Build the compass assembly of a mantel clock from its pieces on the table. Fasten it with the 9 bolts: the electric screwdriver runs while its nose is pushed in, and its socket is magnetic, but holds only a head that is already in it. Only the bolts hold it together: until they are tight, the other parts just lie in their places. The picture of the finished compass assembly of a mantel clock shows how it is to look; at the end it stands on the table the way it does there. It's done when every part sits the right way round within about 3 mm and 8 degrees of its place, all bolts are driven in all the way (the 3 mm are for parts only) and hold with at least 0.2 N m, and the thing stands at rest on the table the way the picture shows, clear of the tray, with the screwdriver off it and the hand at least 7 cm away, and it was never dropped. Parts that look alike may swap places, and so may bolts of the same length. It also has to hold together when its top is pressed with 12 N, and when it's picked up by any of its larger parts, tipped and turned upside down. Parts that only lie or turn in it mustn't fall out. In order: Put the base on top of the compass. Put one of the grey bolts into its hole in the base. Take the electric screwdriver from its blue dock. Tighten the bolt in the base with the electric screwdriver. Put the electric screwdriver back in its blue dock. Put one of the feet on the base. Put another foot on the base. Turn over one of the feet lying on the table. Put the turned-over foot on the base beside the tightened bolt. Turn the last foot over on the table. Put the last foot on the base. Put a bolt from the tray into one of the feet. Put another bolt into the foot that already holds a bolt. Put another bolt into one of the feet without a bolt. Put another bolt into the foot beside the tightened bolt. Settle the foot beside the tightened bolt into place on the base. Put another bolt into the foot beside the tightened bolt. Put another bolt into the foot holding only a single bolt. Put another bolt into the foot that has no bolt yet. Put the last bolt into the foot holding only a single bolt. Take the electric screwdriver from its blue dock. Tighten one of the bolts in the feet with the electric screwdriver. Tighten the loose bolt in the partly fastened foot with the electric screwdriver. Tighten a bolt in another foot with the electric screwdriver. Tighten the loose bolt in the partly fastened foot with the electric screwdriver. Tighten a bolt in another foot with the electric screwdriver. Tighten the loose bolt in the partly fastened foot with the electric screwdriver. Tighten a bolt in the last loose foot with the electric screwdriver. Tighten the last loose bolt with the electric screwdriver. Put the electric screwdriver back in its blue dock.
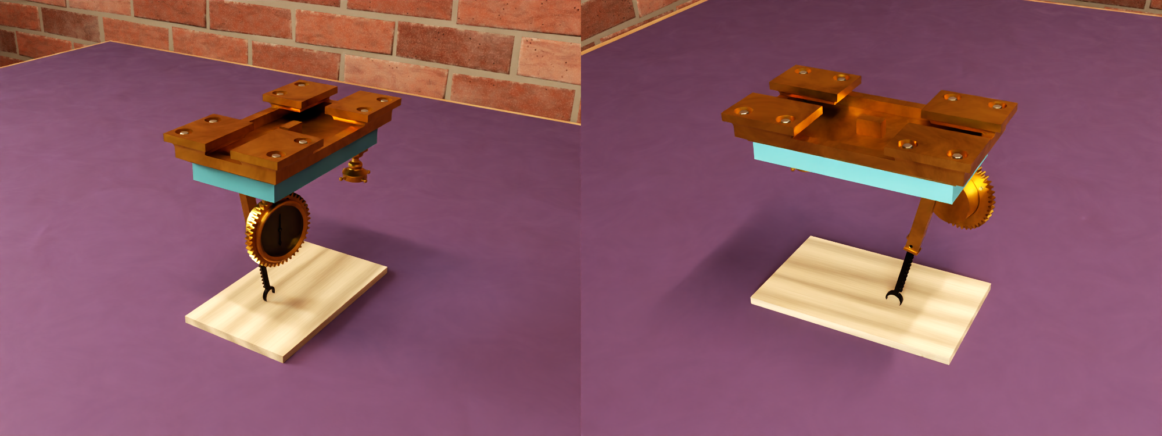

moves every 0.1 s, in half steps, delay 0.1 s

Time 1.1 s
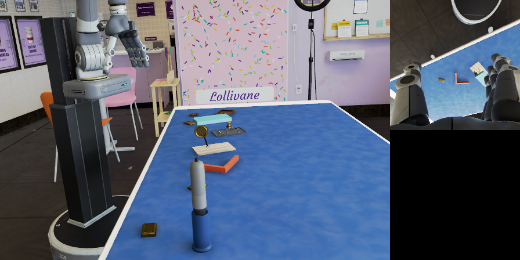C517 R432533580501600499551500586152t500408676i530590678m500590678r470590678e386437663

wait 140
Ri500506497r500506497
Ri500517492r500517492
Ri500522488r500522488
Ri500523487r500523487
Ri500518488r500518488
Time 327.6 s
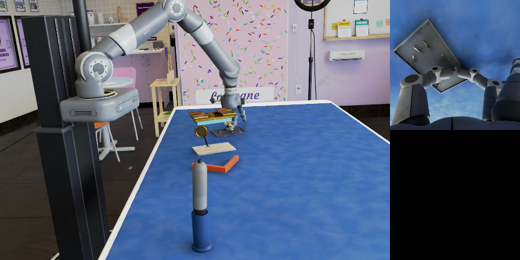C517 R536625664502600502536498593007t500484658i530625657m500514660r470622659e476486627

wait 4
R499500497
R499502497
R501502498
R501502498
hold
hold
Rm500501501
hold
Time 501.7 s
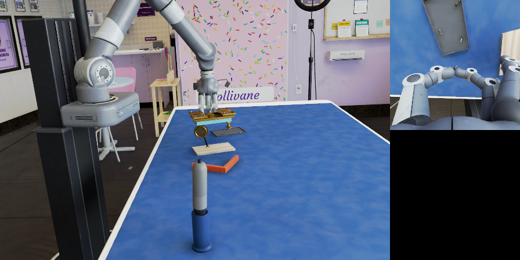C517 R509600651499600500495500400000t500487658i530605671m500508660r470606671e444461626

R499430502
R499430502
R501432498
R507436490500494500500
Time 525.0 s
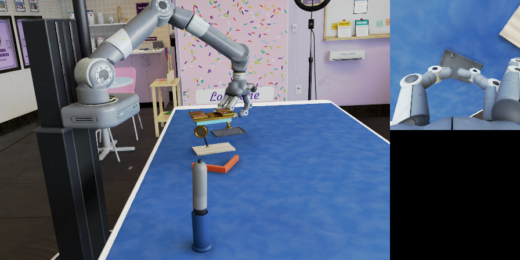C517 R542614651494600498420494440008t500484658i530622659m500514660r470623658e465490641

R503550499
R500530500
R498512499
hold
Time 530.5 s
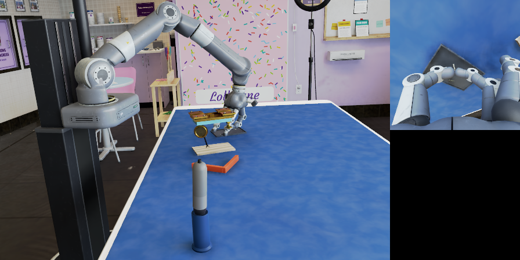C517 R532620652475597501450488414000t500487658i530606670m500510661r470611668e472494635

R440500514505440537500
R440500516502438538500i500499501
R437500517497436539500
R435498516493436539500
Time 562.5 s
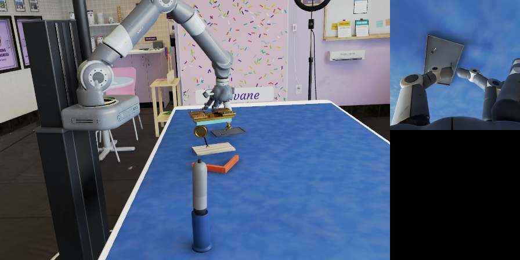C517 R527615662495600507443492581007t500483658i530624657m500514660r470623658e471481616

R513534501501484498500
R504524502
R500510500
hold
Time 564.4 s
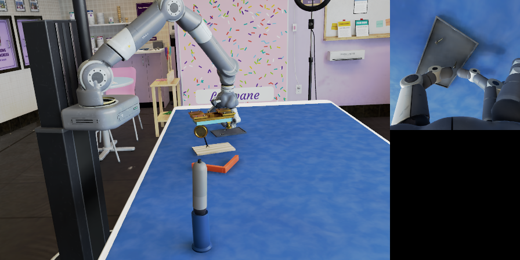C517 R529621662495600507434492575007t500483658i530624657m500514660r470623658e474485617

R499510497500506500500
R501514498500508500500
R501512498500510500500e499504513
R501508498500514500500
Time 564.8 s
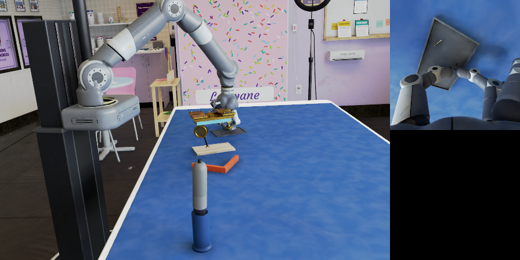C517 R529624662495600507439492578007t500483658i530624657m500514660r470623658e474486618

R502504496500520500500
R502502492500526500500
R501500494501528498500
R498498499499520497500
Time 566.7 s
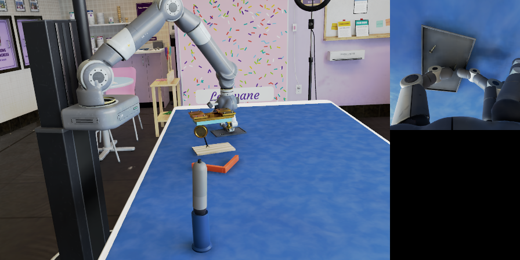C517 R530625661498600508457492590007t500483658i530624657m500514660r470623658e473485620

hold
hold
hold
hold
hold
hold
hold
hold
R499500497
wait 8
Rt500502500m500497500
Rt500505500m500495500
Rm500495500
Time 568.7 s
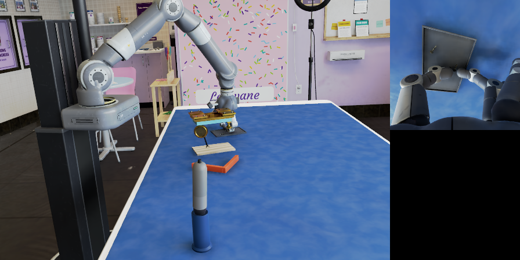C517 R530625660498600508457492590006t500484658i530624657m500513660r470623658e473485620

Rt500504500m500495500
Rt500504500m500496500
Rt500500499i500499501m500498498r500501499
R501500498i500495505m500497498r500498502
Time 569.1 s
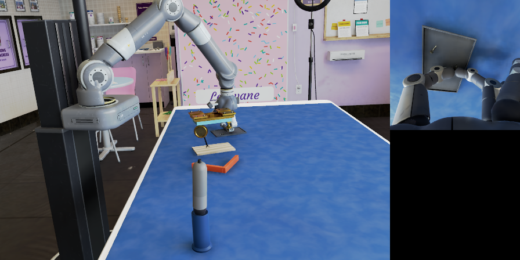C517 R530625660498600508457492590000t500487659i530624657m500510661r470623658e473485620

Rt500500498i500493506r500496503
R500500500t500502499i500494505m500497499r500496504
Rt500503499r500497503
hold
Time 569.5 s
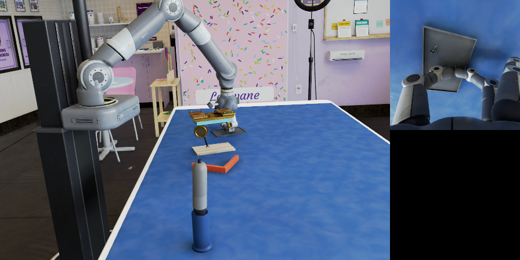C517 R530625660498600508457492590000t500486658i530615665m500509660r470618663e473485620

Ri500502498r500499501
hold
hold
Ri500504497
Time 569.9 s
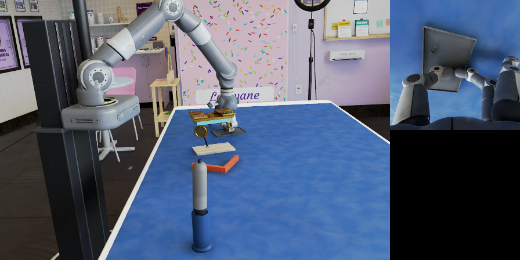C517 R530625660498600508457492590000t500487658i530612667m500509660r470617664e473485620

hold
R500496500i500504497m500496498
R498488499t500503498i500502498r500499501
R496482498500508500500i500500499r500498501
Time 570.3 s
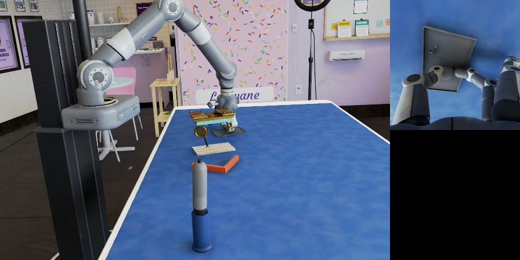C517 R530624660498600507457492590000t500487658i530614666m500509660r470617664e472484620

R492480498504524497500
R488484501506542492500i500502498r500499501
R481492498505558489500r500495503
R479496497504568486500
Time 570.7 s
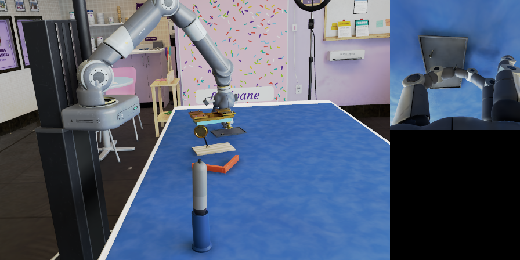C517 R527621660508599510493490599000t500487658i530608670m500509660r470612667e466478621

R479496497503570484500r500497502
R478496499502568486500r500496502
R480498500500564487500r500496502
R482500500498562486500r500496502
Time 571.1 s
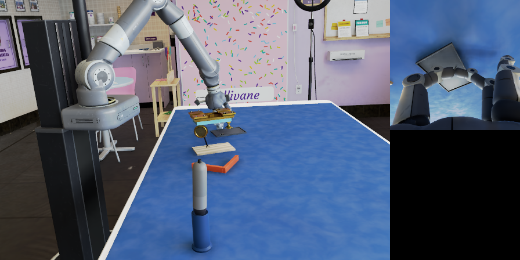C517 R523620659521598505536487592000t500487658i530608670m500509660r470607670e454474632

R482500500495560487500r500498501
R484498501493560488500e429522581
R484500501490562489500e433530577
R484500501488564488500
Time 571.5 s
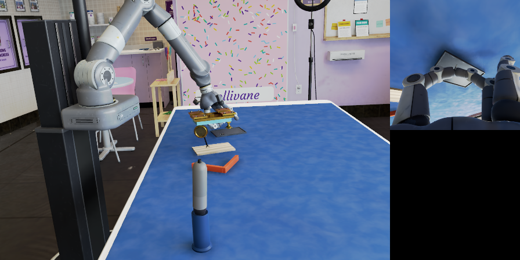C517 R519620659528595490574485566000t500487658i530608670m500509660r470606671e439478648

R481500502488566488500e431556582
R480500506485568489500
R483500503484568492500
R486502502483568494500
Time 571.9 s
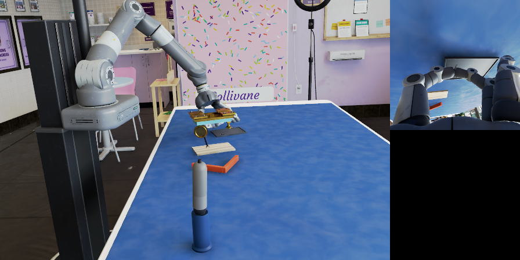C517 R515619659524591467596483522000t500487658i530608670m500509660r470606671e427491664

R487502500484568497500
R485502499483568499500
R486502498483570503500
R487502499484570506500
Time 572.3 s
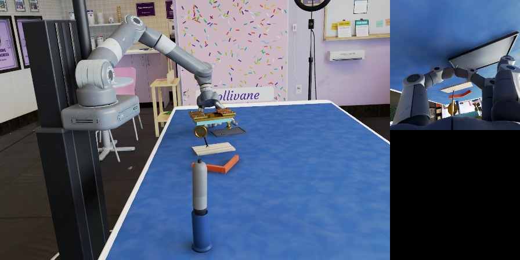C517 R511619659502586449594481472000t500487658i530608670m500509660r470606671e429507672

R490500498484568506500i500506496
R489500495485568508500
R489500495488568512500
R489500495490570513500
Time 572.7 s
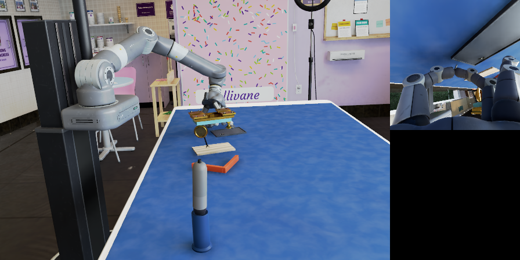C517 R508619659470579447569479431000t500487658i530613667m500509660r470606671e444519670

R489502495491566514500
R489506495494556513500
R491512496498540510500
R494518495499518506500
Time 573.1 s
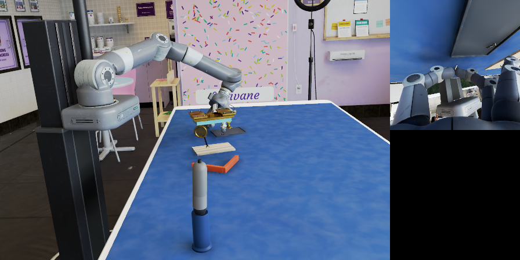C517 R506620658445574460537479409000t500487658i530614666m500509660r470606671e457525664

R497516496e506516501
hold
R498500499502500501500
hold
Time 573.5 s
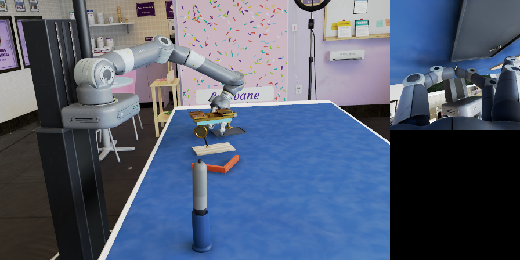C517 R505622658443573462535480409000t500487658i530614666m500509660r470606671e458527664

R500500500
hold
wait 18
R503502499
R507504499
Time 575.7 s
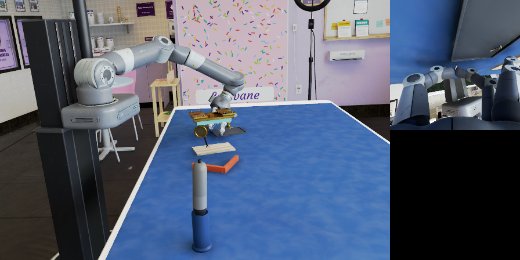C517 R505622658443573462535480409000t500487658i530614666m500509660r470606671e458527664

R512508499
R512508499
R511502501
R510496502
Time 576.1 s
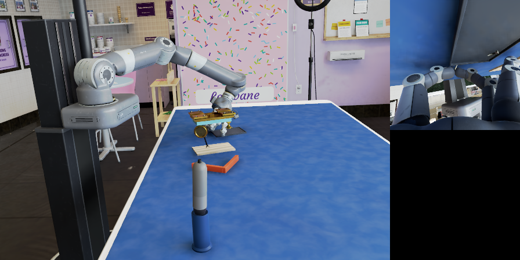C517 R508624658443573462535480409000t500487658i530614666m500509660r470606671e461529663

R511492505
R511492505
R512494503
R510496502
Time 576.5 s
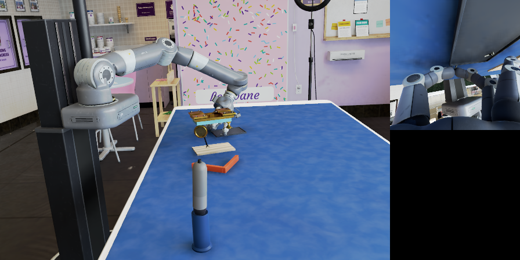C517 R510622659443573462535480409000t500487658i530614666m500509660r470606671e463530661

R506498501m500497499
hold
R496494500
R491486500
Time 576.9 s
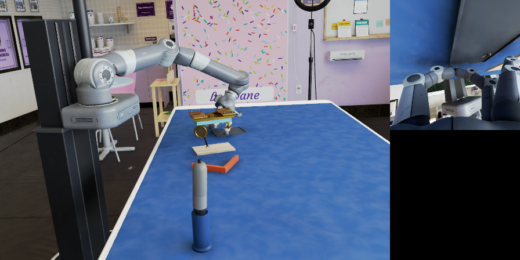C517 R511622659443573462535480409000t500487658i530614666m500508660r470606671e463530661

R486476496502502496500
R484470492504502491500
R488468488509504480500
R493468481518508466500
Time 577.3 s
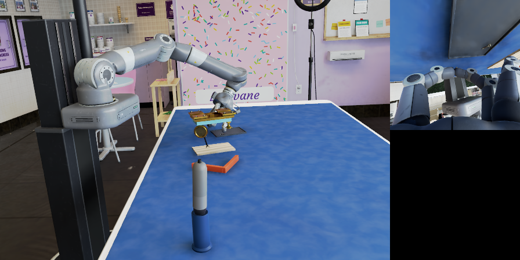C517 R508616658449579466532481407000t500487658i530614666m500508660r470606671e455520664

R497468479523508460500e408416526
R499468478526508455500
R499472479527506453500
R498474481525504456500
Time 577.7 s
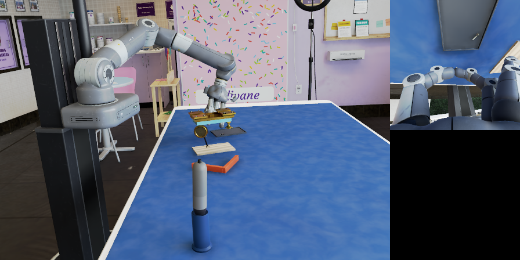C517 R508611654472595484522490403000t500487658i530614666m500508660r470606671e435501668

R499478484523502460500
R500484487515502472500
R499490488508502482500m500496498
R500496496504500491500
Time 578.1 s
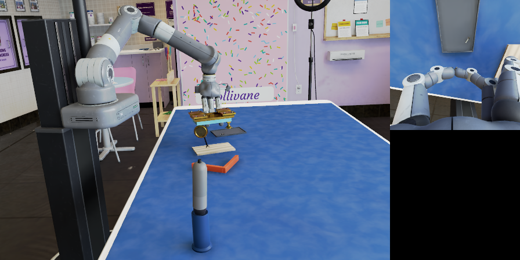C517 R508607651496600499518500402000t500487658i530614666m500508660r470606671e424491666

hold
hold
hold
hold
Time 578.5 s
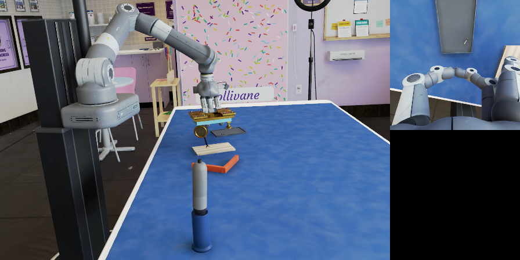C517 R509606651499600500518501402000t500487658i530614666m500508660r470606671e423491666

hold
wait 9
Re507484486
Re515462467
Re522452457
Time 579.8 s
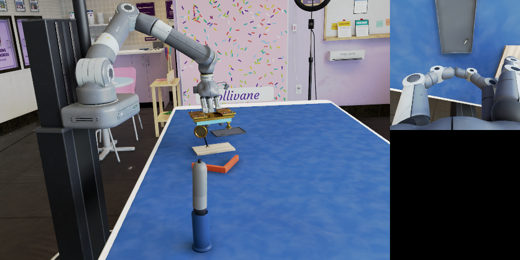C517 R508606651499600500519501402000t500487658i530614666m500508660r470606671e425487663

Re526452455
Re527456453
Re526460455
Re526464455
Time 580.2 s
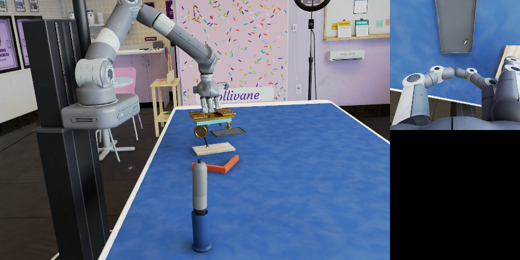C517 R508606651499600500518501402000t500487658i530614666m500508660r470606671e431477653

Re526468455
Re525472456
Re525474456
Re524478458
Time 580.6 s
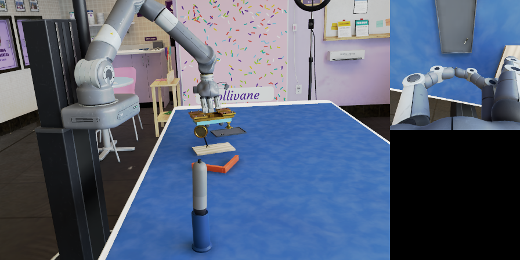C517 R508606651499600500519500402000t500487658i530614666m500508660r470606671e436471643

Re523480460
Re523482460
Re523486460
Re522488462
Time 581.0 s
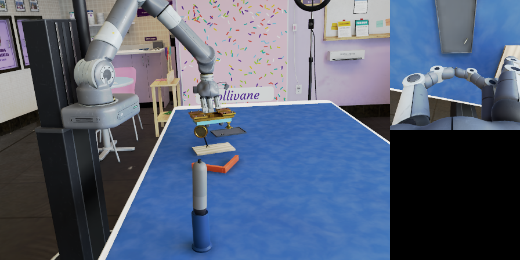C517 R508606651499600500519500402000t500487658i530614666m500508660r470606671e442467634

Re522488462
Re521490464
Re521492465
hold
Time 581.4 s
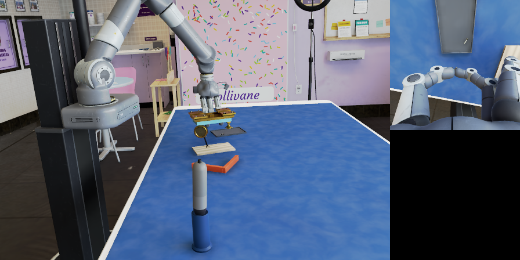C517 R508606651499600500518500402000t500487658i530614666m500508660r470606671e446465626

hold
hold
hold
hold
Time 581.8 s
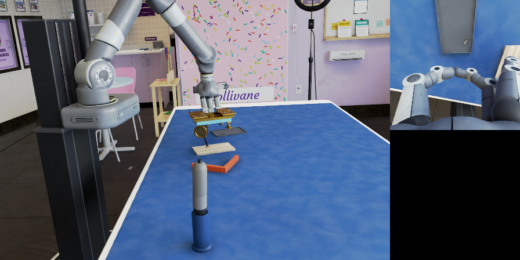C517 R508606651499600500518501402000t500487658i530614666m500508660r470606671e447465626

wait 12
R500494500
R499484497
R499466497
R498446499
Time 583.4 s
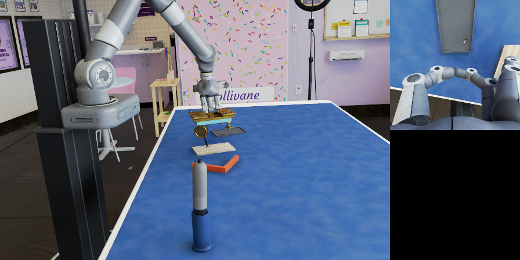C517 R508602651499600500519501402000t500487658i530614666m500508660r470606671e445463624

R498432499
R496424498
R498424499
R500428500
